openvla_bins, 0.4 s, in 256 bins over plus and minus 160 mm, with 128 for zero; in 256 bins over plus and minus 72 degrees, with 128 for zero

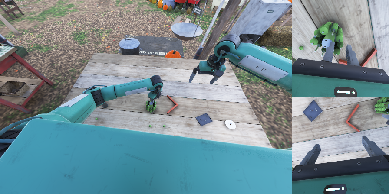R 323 -93 567, -1 53 85, -99 -10 6, 110. L 66 20 780, 0 53 85, 64 -65 40, 30. Base. Camera 791, 0 -53 -85

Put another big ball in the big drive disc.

128 128 128 128 128 128 255 128 126 125 128 128 128 73 128 128 128
